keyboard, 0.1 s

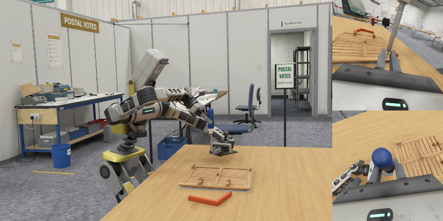R 226 280 1826, 68 70 -24, -33 0 -94, 33. L 232 448 1832, -56 3 -82, -83 0 57, 12. Base. Camera 529, 0 12 99, 100 4 0

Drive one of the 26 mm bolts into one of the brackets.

R> r1 x10 L> w1 x1
